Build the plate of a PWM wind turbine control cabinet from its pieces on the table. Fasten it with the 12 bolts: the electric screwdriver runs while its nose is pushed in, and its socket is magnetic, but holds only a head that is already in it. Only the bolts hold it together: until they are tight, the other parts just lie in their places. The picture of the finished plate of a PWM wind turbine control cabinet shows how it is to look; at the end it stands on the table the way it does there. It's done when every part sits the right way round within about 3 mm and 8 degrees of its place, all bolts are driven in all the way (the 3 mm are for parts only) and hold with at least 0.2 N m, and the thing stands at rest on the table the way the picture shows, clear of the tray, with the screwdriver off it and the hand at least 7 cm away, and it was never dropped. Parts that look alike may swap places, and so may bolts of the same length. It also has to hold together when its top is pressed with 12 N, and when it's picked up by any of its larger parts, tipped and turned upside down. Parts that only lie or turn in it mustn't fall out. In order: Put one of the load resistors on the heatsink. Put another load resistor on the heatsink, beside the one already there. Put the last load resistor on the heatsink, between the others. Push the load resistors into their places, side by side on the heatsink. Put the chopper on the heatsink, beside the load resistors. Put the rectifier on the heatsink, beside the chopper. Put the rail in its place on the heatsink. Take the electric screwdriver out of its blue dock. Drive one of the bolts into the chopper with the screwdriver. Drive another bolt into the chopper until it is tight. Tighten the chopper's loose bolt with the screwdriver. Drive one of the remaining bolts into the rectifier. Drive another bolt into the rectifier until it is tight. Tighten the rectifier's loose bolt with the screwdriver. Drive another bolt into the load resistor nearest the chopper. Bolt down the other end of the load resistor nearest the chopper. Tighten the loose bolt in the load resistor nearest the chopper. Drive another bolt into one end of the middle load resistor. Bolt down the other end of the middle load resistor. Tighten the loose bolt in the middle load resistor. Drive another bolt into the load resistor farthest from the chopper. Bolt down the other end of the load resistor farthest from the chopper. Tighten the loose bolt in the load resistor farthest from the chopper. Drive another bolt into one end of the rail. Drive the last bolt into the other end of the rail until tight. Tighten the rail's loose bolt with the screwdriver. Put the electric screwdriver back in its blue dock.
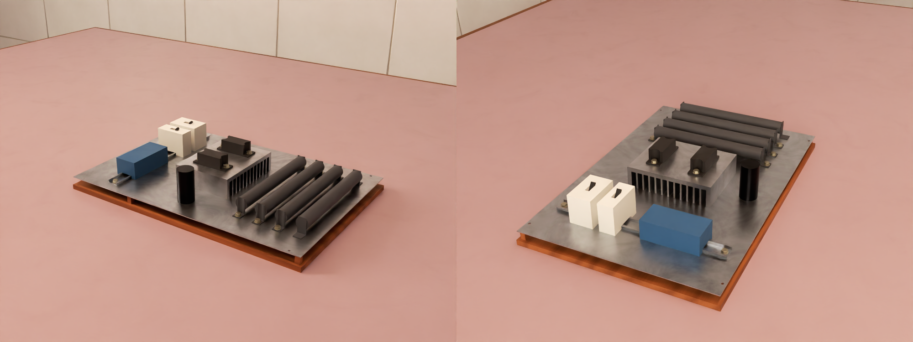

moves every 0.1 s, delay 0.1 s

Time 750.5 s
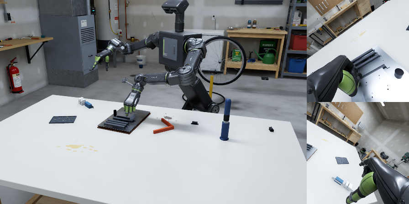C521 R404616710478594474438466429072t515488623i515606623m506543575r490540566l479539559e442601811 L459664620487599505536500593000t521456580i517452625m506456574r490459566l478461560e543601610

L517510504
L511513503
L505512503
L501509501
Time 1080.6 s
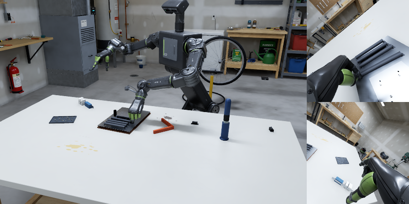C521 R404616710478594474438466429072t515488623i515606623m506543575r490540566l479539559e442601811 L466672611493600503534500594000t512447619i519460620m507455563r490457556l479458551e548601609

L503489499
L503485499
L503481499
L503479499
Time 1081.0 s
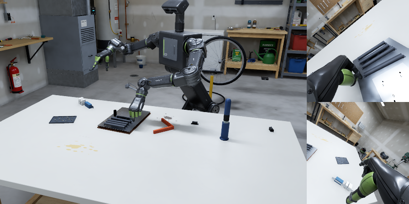C521 R404616710478594474438466429072t515488623i515606623m506543575r490540566l479539559e442601811 L467668610493600503534500594000t512447619i519460620m507455563r490457556l479458551e549600608

L502484499
hold
hold
hold
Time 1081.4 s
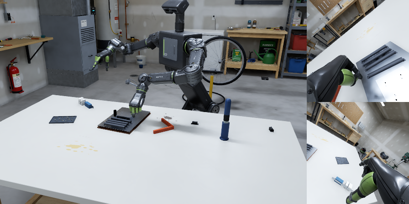C521 R404616710478594474438466429072t515488623i515606623m506543575r490540566l479539559e442601811 L467662610493600503534500594000t512447619i519460620m507455563r490457556l479458551e551597606

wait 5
Lt505498500i500500499
Lt504510503i498489503m500500502r500501502l500501502
Lt503528506i497472507m500501507r500503506l500502504
Lt502536506i496461507m500500507r500502506l500503506
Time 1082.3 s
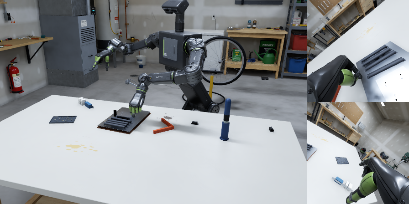C521 R404616710478594474438466429072t515488623i515606623m506543575r490540566l479539559e442601811 L467662610493600503534500594000t512448619i519460619m507455564r490458557l479458552e550597606

Lt501542506m500500504r500501506l500502506
Lt500541507m500500505r500500505
Lt503518501i499485500m500501504l500500502
Ll500500501
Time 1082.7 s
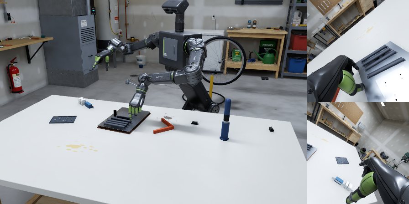C521 R404616710478594474438466429072t515488623i515606623m506543575r490540566l479539559e442601811 L467662610493600503534500594032t512486624i515422626m507456572r490459565l479461559e550597606

Lt503503500
hold
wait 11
Lt501496499i500503500
Lt502484494i500513502
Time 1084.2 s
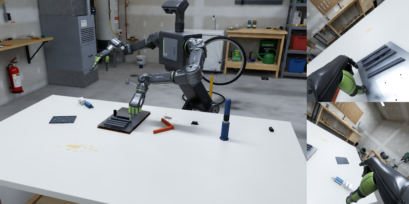C521 R404616710478594474438466429072t515488623i515606623m506543575r490540566l479539559e442601811 L467662610493600503534500594039t515491624i515416626m507457574r490459566l479461559e550597606

Lt504469477i501524501
Lt505471463i502531498
Lt504483467i502522497l499500500
Lt501497482
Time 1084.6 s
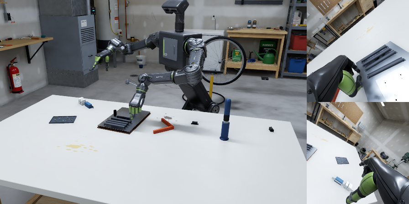C521 R404616710478594474438466429072t515488623i515606623m506543575r490540566l479539559e442601811 L467662610493600503534500594000t519460602i516440627m507457574r490459566l479461559e550597606

Lt501499492
Li500502500
Lt500500497
Li500502500
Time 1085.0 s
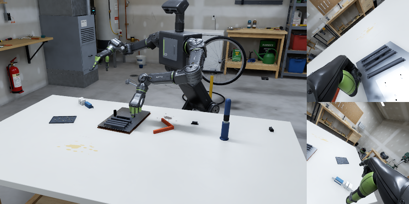C521 R404616710478594474438466429072t515488623i515606623m506543575r490540566l479539559e442601811 L467662610493600503534500594000t521455582i517451625m507457574r490459566l478461559e550597606

Li500501500
hold
hold
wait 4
L501499501500502500500
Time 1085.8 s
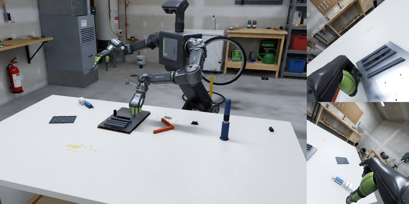C521 R404616710478594474438466429072t515488623i515606623m506543575r490540566l479539559e442601811 L467662610493600503534500594000t521456581i517452624m507457574r490459566l478461559e550597606

L501499502500506500500e502495498
L500499502499511500500
L500499503499514500500
L500500503499516500500
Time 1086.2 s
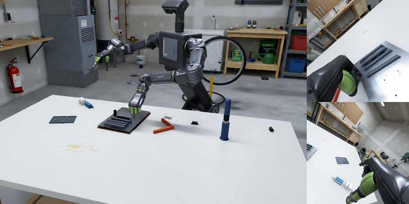C521 R404616710478594474438466429072t515488623i515606623m506543575r490540566l479539559e442601811 L467662611494600503545500589000t521456581i517452624m507457574r490459566l478461559e552596606

L500500503499517500500
L499500503500518500500
L499500503500518500500
L499500502499518500500
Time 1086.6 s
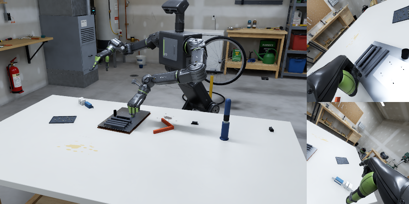C521 R404616710478594474438466429072t515488623i515606623m506543575r490540566l479539559e442601811 L466663612495600503567501574000t521456581i517452624m507457574r490459566l478461559e556594605

L500500502499518500500
L500500503499517500500e505492498
L499499503499517500500
L499499503500518500500
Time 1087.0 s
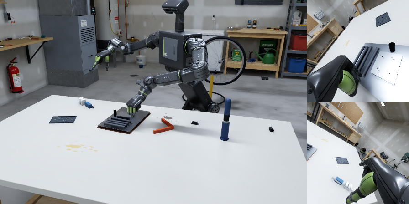C521 R404616710478594474438466429072t515488623i515606623m506543575r490540566l479539559e443601811 L466663613496600503584502554000t521456581i517452624m507457574r490459566l478461559e559592604

L500500503500518500500
L499499502499518500500
L499500502499518499500
L499500502499517499500
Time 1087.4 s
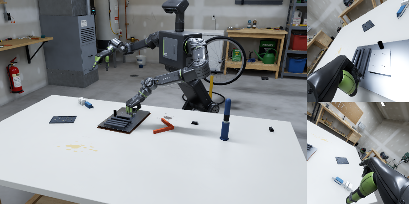C521 R404616710478594474438466429072t515488623i515606623m506543575r490540566l479539559e443601811 L465663614498600503596502529000t521456581i517452624m507457574r490459566l478461559e560589603

L500500503500518500500
L500499503500518500500
L499500503499518500500
L499500503499518500500
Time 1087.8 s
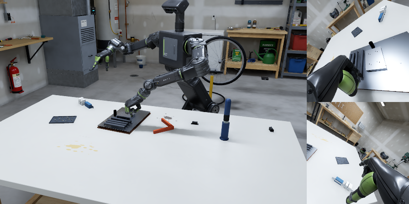C521 R404616710478594474438466429072t515488623i515606623m506543575r490540566l479539559e443601811 L464664615499600502600501503000t521456581i517452624m507457574r490459566l478461559e559586603

L499500503499518500500e491495500
L499500503499517500500
L500501503499516500500
L500502503499513500500
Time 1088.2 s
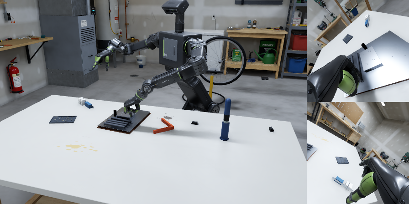C521 R404616710478594474438466429072t515488623i515606623m506543575r490540566l479539559e442602811 L463664616499600501597501477000t521456581i517452624m507457574r490459566l478461559e556585603

L500505503500510500500
L501504502500507500500
hold
L501499500500501500500
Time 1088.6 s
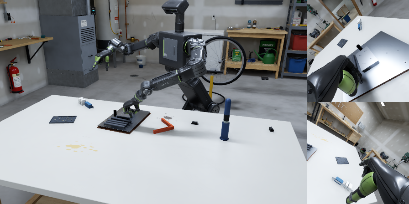C521 R404616710478594474438466429072t515488623i515606623m506543575r490540566l479539559e442602811 L463666617500600500593501464000t521456581i517452624m507457574r490459566l478461559e555588603

hold
hold
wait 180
L500504500
L499510499
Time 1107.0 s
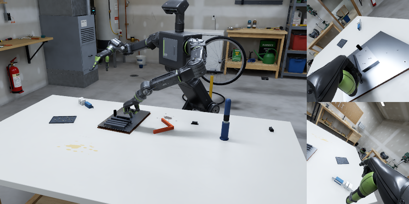C521 R404616710478594474438466429072t515488623i515606623m506543575r490540566l479539559e442602811 L463666617500600501593501464000t521456581i517452624m507457574r490459566l478461559e554588603

L500510499
L500507500
L500504501
L501503501
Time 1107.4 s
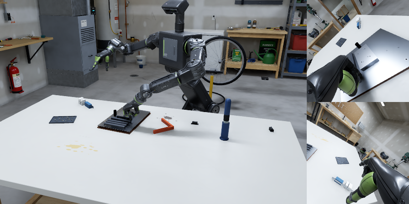C521 R404616710478594474438466429072t515488623i515606623m506543575r490540566l479539559e442602811 L463670617500600501593500464000t521456581i517452624m507457574r490459566l478461559e553591604

L501502499
hold
L500499499
L500499498
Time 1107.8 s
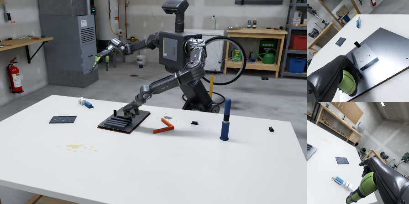C521 R404616710478594474438466429072t515488623i515606623m506543575r490540566l479539559e442602811 L463672617500600501593501464000t521456581i517452624m507457574r490459566l478461559e553592604

L500500498
hold
L501500499
hold
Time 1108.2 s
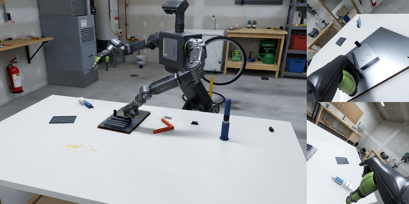C521 R404616710478594474438466429072t515488623i515606623m506543575r490540566l479539559e442602811 L462672616500600501593501464000t521456581i517452624m507457574r490459566l478461559e553592604

L500499499
hold
hold
L501499501
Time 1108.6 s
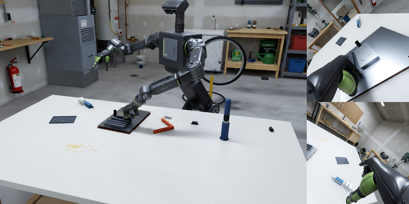C521 R404616710478594474438466429072t515488623i515606623m506543575r490540566l479539559e442602811 L462672615500600501593501464000t521456581i517452624m507457574r490459566l478461559e553592605

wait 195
L501499501
L502499503
L502497503
L502494502
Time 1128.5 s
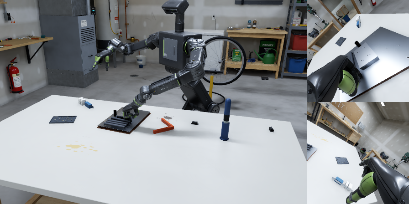C521 R404616710478594474438466429072t515488623i515606623m506543575r490540566l479539559e442602811 L463672616500600501593501464000t521456581i517452624m507457574r490459566l478461559e553592605

L501488502e499490499
L500481503
L492481506
L483489510
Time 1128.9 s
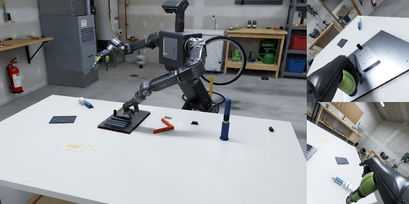C521 R404616710478594474438466429072t515488623i515606623m506543575r490540566l479539559e443601811 L462666617500600501593501464000t521456581i517452624m507457574r490459566l478461559e553588604

L474493513
L471496515
L470497515
L470498515
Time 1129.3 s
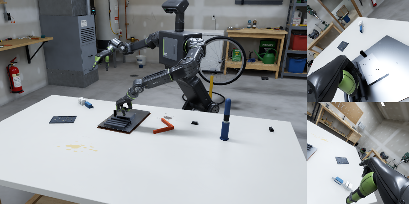C521 R404616710478594474438466429072t515488623i515606623m506543575r490540566l479539559e443601811 L451664622500600501593500464000t521456581i517452624m507457574r490459566l478461559e544588606

L471499514
L472500514
L478504511e476504513
L487510506
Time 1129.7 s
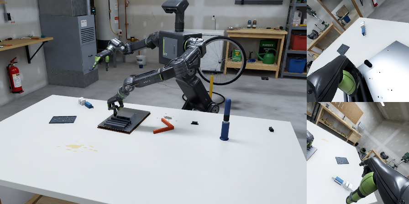C521 R404616710478594474438466429072t515488623i515606623m506543575r490540566l479539559e443601811 L438664628500600501593500464000t521456581i517452624m507457574r490459566l478461559e532590612

L495512502
L500508501
L502505500
L502505500
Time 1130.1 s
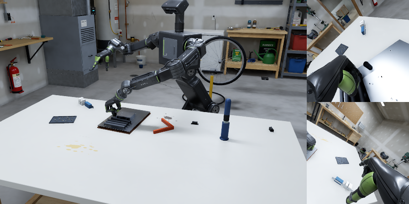C521 R404616710478594474438466429072t515488623i515606623m506543575r490540566l479539559e442601811 L435669629500600501593500464000t521456581i517452624m507457574r490459566l478461559e527593615

L501505500
L501504500
L501502499
hold
